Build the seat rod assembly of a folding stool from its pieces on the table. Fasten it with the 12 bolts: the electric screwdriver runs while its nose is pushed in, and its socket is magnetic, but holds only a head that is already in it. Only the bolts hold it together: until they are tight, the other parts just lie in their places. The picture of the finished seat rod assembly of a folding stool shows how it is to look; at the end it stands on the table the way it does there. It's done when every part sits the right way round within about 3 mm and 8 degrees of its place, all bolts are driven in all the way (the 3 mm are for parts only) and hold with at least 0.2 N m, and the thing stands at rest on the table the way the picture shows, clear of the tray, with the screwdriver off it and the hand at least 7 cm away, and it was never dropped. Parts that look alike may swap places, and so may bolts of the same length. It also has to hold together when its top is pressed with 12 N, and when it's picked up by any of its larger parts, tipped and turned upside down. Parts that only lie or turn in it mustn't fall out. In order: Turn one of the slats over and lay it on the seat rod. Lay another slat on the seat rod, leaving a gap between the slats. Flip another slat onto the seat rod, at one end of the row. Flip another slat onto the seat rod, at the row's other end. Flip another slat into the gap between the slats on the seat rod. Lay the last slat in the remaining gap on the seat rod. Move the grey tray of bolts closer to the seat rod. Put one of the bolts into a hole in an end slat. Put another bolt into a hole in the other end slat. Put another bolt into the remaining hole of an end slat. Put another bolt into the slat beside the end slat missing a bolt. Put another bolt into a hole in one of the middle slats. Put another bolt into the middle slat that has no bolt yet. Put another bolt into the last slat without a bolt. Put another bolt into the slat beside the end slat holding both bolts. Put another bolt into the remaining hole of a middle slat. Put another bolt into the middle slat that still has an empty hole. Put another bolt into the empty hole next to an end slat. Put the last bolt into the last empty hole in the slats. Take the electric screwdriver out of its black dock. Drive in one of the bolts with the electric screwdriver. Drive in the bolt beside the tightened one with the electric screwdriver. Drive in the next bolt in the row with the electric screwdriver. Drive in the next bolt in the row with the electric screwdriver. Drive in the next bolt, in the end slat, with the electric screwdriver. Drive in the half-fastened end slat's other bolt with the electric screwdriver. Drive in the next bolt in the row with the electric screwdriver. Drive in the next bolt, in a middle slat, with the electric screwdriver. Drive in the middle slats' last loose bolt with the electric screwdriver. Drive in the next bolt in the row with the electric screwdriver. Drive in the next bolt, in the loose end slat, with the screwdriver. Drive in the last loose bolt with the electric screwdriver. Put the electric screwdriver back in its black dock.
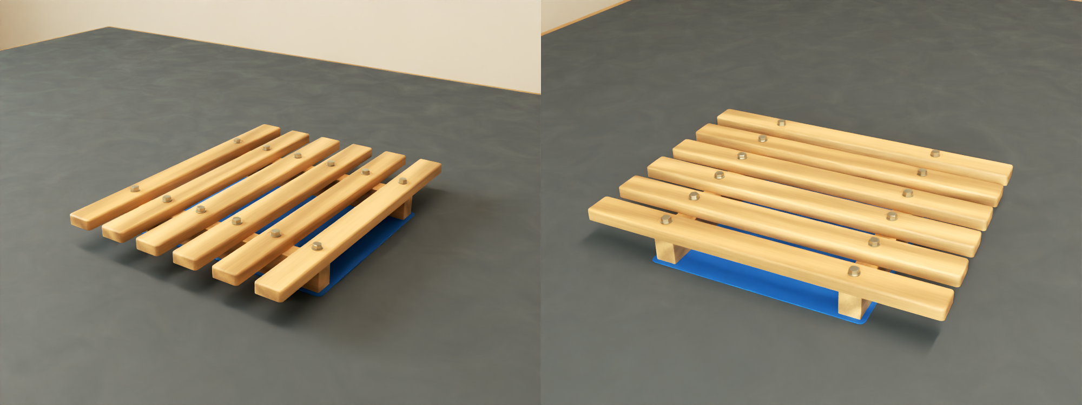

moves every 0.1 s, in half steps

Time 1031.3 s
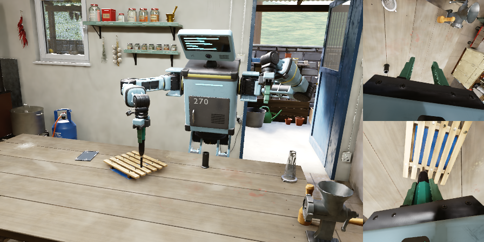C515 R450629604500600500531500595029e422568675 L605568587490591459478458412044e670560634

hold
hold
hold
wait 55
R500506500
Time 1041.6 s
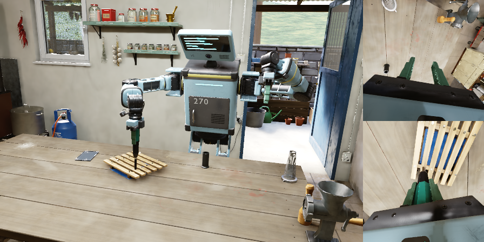C515 R444628597499600500531500595029e425568671 L605568587490591459478458412044e670560634

hold
R500510500
hold
hold
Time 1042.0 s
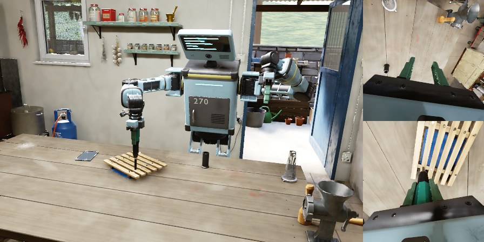C515 R444629597499600500531500595029e425568671 L605568587490591459478458412044e670560634

hold
hold
hold
hold
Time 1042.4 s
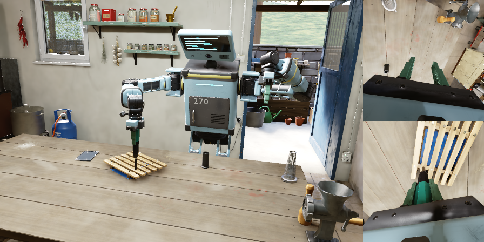C515 R444629597499600500531500595029e425568671 L605568587490591459478458412044e670560634

hold
R500508500
hold
hold
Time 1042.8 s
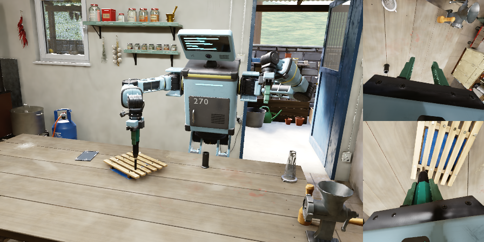C515 R444629597499600500531500595029e425568671 L605568587490591459478458412044e670560634

hold
hold
hold
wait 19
R500504500
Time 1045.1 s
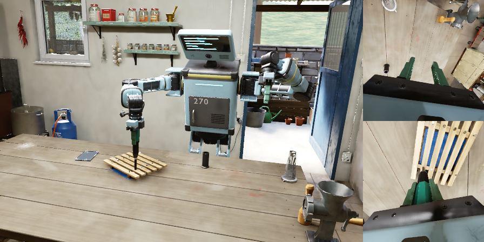C515 R444629597499600500531500595029e425568671 L605568587490591459478458412044e670560634

R500498500
R500488500
R500478500
R495466493
